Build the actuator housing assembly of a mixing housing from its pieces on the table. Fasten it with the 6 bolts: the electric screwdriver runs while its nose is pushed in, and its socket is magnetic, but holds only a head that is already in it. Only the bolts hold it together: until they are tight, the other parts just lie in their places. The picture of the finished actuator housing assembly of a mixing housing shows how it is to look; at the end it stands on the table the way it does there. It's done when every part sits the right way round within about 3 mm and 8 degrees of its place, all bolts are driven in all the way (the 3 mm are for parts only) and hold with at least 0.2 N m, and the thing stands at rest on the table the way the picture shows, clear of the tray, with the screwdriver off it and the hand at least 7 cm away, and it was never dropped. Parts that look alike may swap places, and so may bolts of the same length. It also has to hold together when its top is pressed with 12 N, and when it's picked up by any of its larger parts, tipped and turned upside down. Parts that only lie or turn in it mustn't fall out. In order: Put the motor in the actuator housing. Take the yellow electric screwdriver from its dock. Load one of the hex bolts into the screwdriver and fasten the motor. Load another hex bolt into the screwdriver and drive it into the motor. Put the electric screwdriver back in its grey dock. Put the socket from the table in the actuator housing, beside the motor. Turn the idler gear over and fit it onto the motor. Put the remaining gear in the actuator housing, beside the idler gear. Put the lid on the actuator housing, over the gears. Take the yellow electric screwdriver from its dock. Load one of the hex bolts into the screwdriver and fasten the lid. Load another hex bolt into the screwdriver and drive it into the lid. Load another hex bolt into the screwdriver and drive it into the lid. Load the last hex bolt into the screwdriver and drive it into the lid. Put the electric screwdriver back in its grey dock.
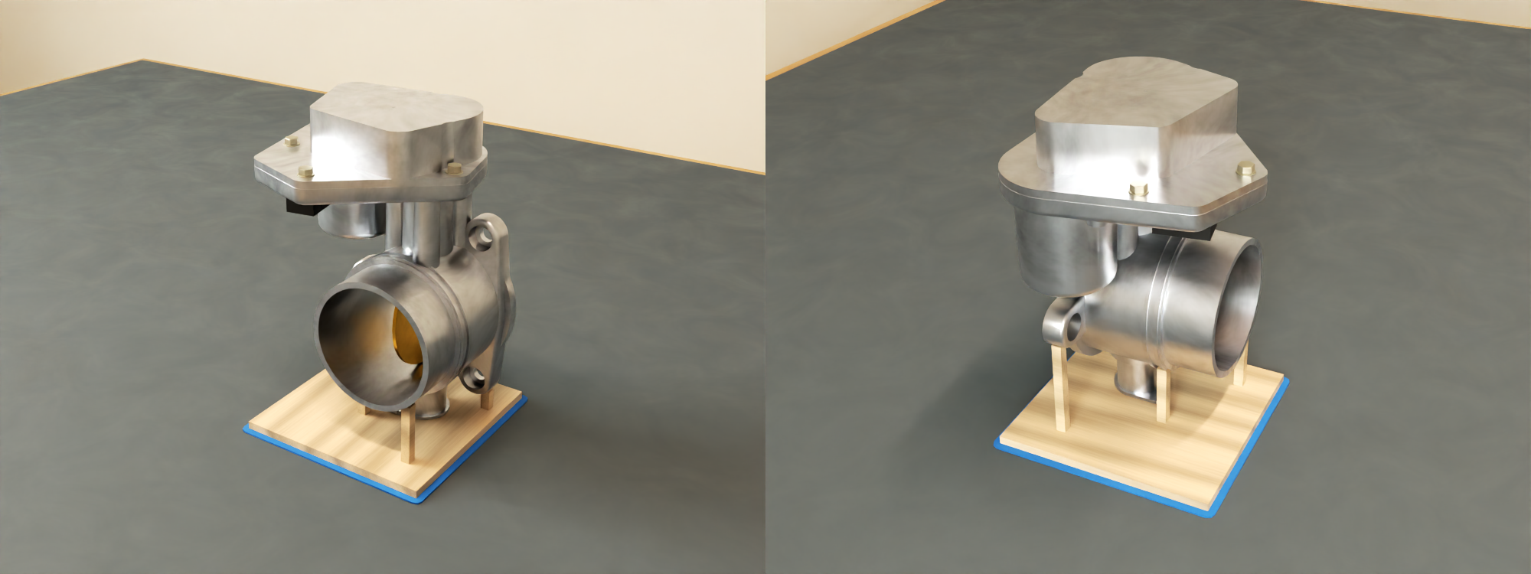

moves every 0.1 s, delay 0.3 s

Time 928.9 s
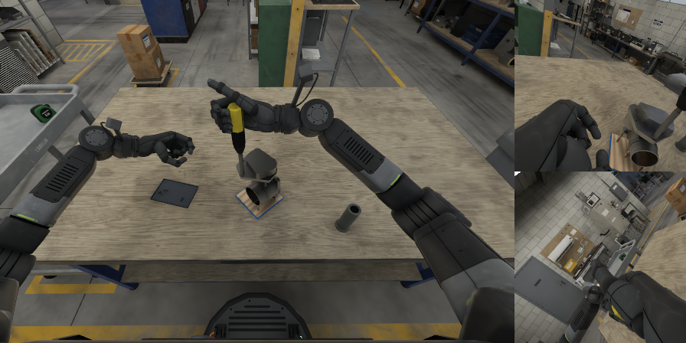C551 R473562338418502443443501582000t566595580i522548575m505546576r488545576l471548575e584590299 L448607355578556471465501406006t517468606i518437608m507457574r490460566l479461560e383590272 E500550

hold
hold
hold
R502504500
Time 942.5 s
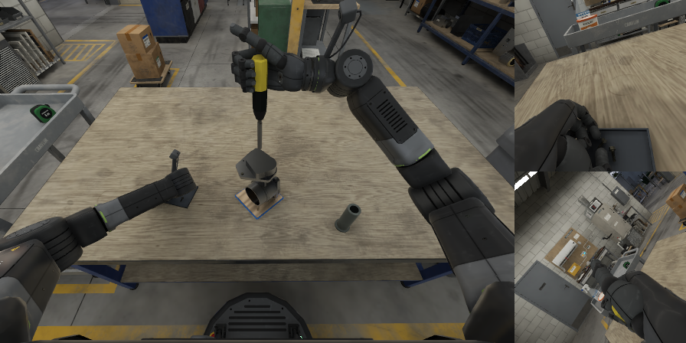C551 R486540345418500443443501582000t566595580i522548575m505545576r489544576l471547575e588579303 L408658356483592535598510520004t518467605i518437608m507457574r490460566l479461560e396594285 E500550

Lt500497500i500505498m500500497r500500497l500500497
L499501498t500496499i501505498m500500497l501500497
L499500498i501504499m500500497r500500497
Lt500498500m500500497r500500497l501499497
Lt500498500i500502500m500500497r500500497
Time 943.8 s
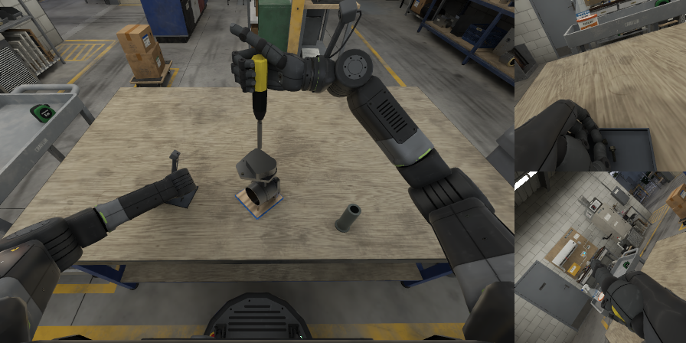C551 R486540345418500443443501582000t566595580i522548575m505545576r489544576l471547575e588579303 L408658355483592535597510520000t518460604i519445606m507457564r490459558l479460552e396594284 E500550

Lt500497500i501504499r500499499
Lr500498499l500499500
hold
L500501499
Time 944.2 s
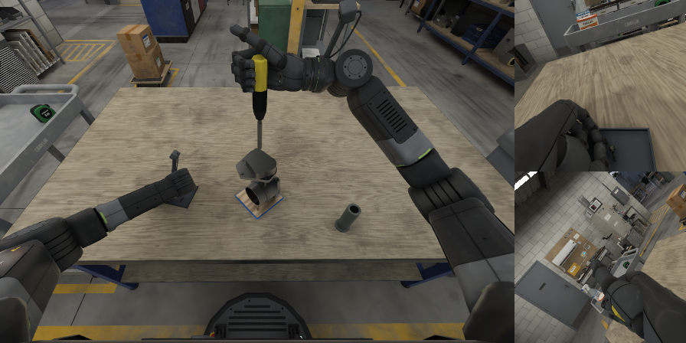C551 R486540345418500443443501582000t566595580i522548575m505545576r489544576l471547575e588579303 L408658355483592535597510520000t518460604i519445606m507455563r490459557l479459551e396594284 E500550

hold
hold
hold
hold
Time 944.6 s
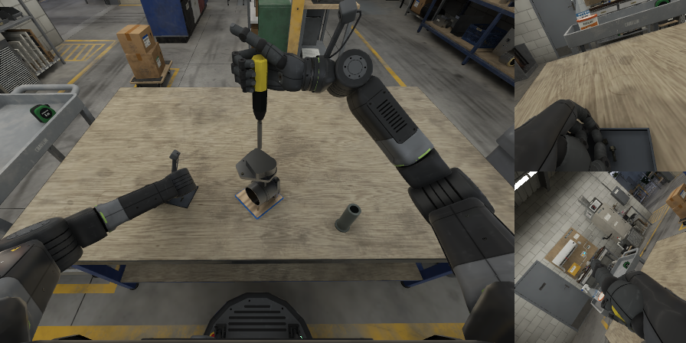C551 R486540345418500443443501582000t566595580i522548575m505545576r489544576l471547575e588579303 L408658355483592535598510520000t519459605i519445607m507455563r490457556l478458551e396594284 E500550

hold
hold
Le544565456
hold
L495502494t500496498i500505498
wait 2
L499501499
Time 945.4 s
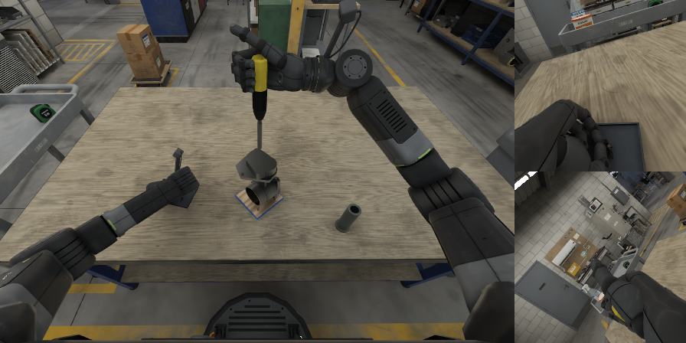C551 R486540345418500443443501582000t566595580i522548575m505545576r489544576l471547575e588579303 L412658358486592537598508517000t518460605i519446607m507455563r490457556l478458551e403604279 E500550

Lt500495498
Li501504498
hold
hold
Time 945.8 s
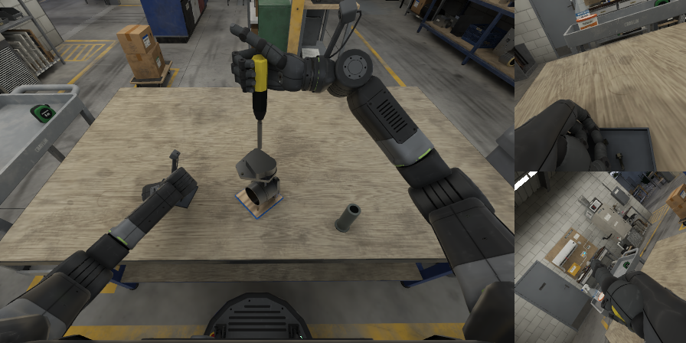C551 R486540345418500443443501582000t566595580i522548575m505545576r489544576l471547575e588579303 L408658355483592535598510519000t519460605i519446607m507455563r490457556l478458551e407610273 E500550

hold
hold
hold
hold
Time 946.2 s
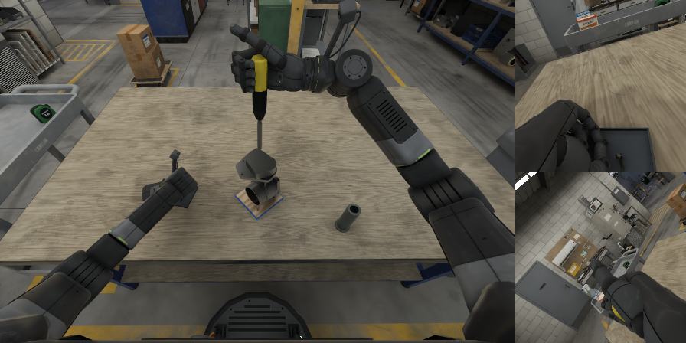C551 R486540345418500443443501582000t566595580i522548575m505545576r489544576l471547575e588579303 L408658355483592535598510520000t518460605i519446607m507455563r490457556l478458551e407610273 E500550

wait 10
L499499499
L499495499
L499489499
L500483499
L501476499499500499500
L502468499498501498500
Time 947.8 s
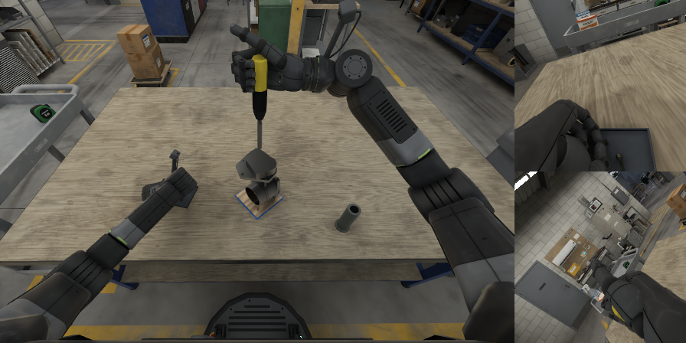C551 R486540345418500443443501582000t566595580i522548575m505545576r489544576l471547575e588579303 L408658355483592535598510520000t518459606i519446607m507455563r490457556l478458551e407610273 E500550

L505466500493505494500
L508472501487509489500
L510480502482513484500e492485514
L510486502480515482500
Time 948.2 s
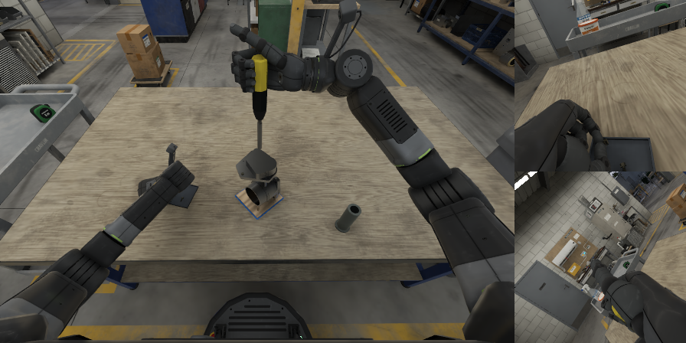C551 R486540345418500443443501582000t566595580i522548575m505545576r489544576l471547575e588579303 L408648355485593533598509518000t518459606i519446608m507455563r490457556l478458551e404608274 E500550

L510489501480516480500
L511492500482516479500
L512492500484517478500
L513492500485517478500
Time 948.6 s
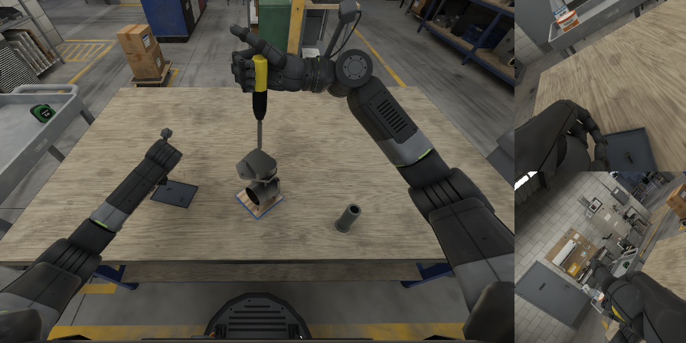C551 R486540345418500443443501582000t566595580i522548575m505545576r489544576l471547575e588579303 L412642355506599514600494504000t518459606i519446608m507455563r490457556l478458551e402604278 E500550

L513492501487517477500
L514493500489518476500t501495497
L514493500492517475500e496488509
L514493499494517474500e489483509
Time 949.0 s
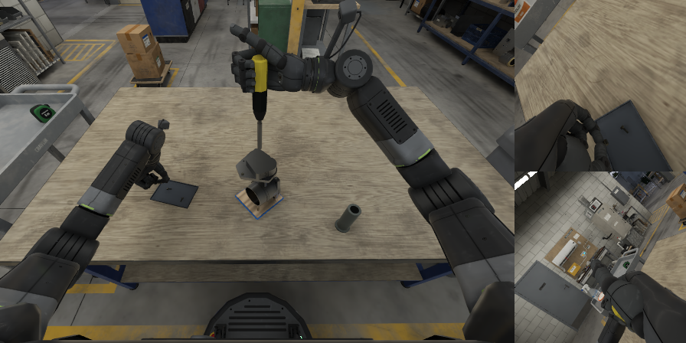C551 R486540344418500443443501582000t566595580i522548575m505545576r489544576l471547575e588579303 L418639354534593488593465486000t518459606i519446608m507455563r490457556l478458551e402600283 E500550

L513493499495516473500e490483508
L513493499497516472500
L514493499500514471500
L515493499502513471500
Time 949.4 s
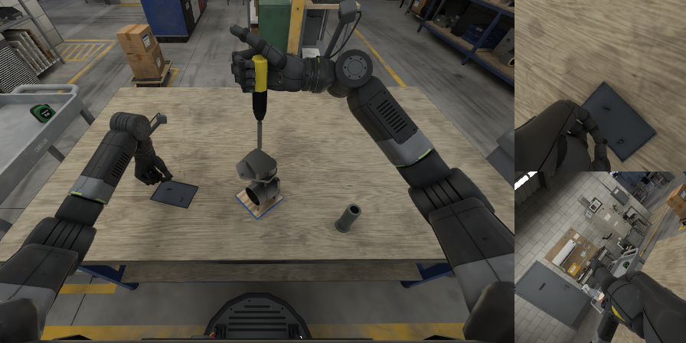C551 R486540344418500443443501582000t566595580i522548575m505545576r489544576l471547575e588579302 L425635354559572464567431472000t518459606i519446608m507455563r490457556l478458551e399594287 E500550

L516494498505512471500
L517493498507511471500
L517493497509508471500
L518492497510506471500
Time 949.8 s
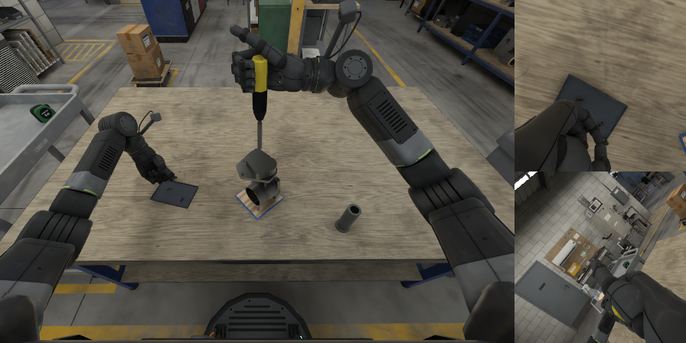C551 R486540344418500443443501582000t566595580i522548575m505545576r489544576l471547575e588579302 L431632353574546450530412463000t518459606i519446608m507455563r490457556l478458551e401593289 E500550

L518492497512504472500
L519492496514503472500
L519492496516500473500
L519492496517497473500
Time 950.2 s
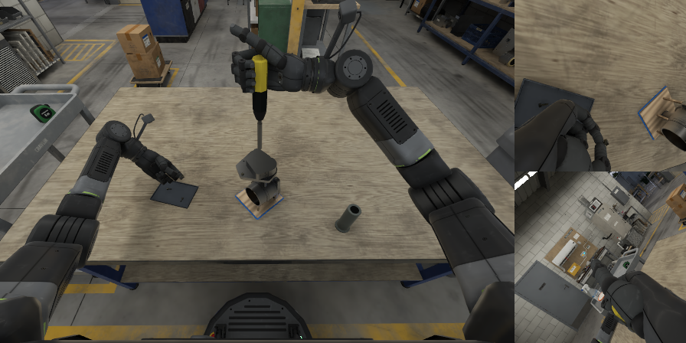C551 R486540344418500443443501582000t566595580i522548575m505545576r489544576l471547575e588579302 L438629353581522446491414451000t518459606i519446607m507455563r490457556l478458551e405597288 E500550

R495498498 L519491496518494474500
R486497498e493497506 L518490496519492476500
R473497496 L518491495519489478500
R461496495501500500500 L519491494519486479500
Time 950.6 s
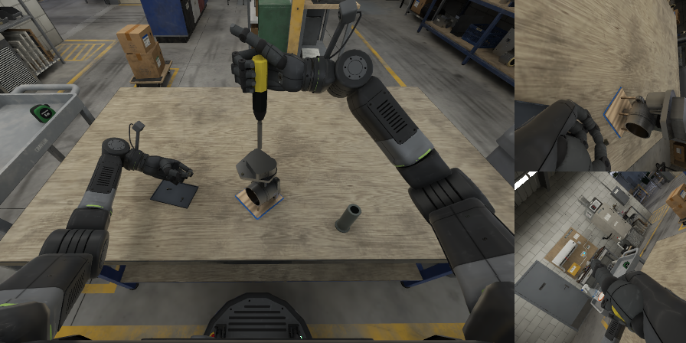C551 R486540344418500443443501582000t566595580i522548575m505545576r489544576l471547575e588579302 L444626352585505448465432436000t519459606i519446607m507455563r490457556l478458551e408603284 E500550

R450496493e471491515 L520491494519483480500
R444494492 L520491494519481482500
R445494492 L519491495517480486500e529522464
R449494493 L518492494515479488500i500503498e522518463
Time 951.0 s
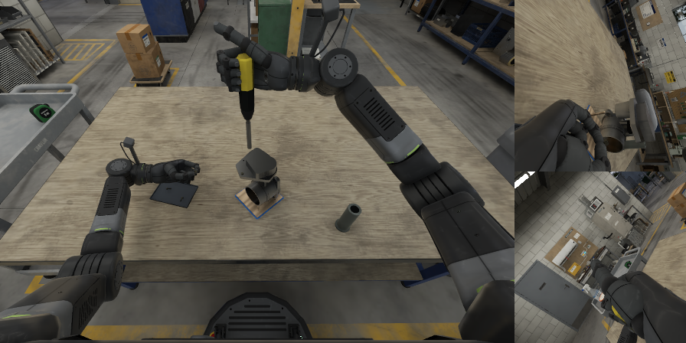C551 R477539344418500443443500582000t566595580i522548575m505545576r489544576l471547575e583578306 L451622351591490459459462417000t519459606i519446607m507455563r490457556l478458551e414613274 E500550

R459496495 L515492495512482491500e514512468
R469496497 L512494495509486493500e509508475
R483497499 L508496497505491496500
R493497500 L505498498
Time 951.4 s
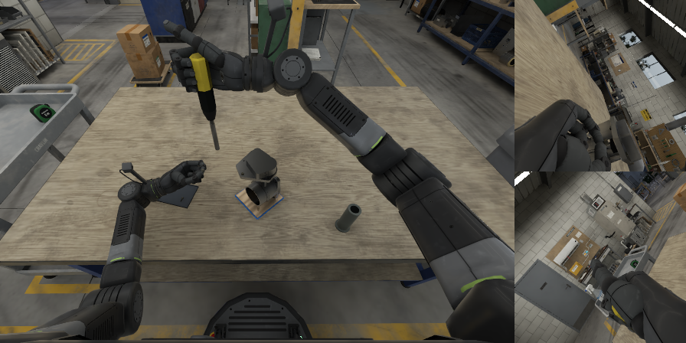C551 R454538341418500443443500582000t566595580i522548575m505545576r489544576l471547575e566573312 L459618350596477483481493402000t519459606i519446607m507455563r490457556l478458551e427624257 E500550

hold
hold
hold
hold
